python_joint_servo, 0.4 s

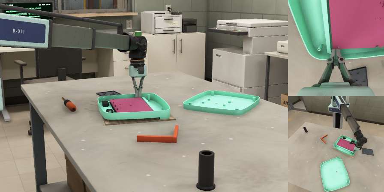R joints -33 81 212 212 -4 -84 -46, 780 449 39, -2 -7 -100, -98 20 0, 0. Torso joints 675. Base. Camera 56 -1239 473, 40 89 -23, 91 -41 -1
arm.servo_j([-0.569, 1.412, 0.212, 0.212, -0.064, -1.461, -0.797])
arm.gripper.move(0.000)
torso.move(0.675)
base.move(0.000, 0.000, 0.000)

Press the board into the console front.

arm.servo_j([-0.569, 1.411, 0.212, 0.212, -0.064, -1.464, -0.797])
base.move(0.000, 0.000, 0.001)
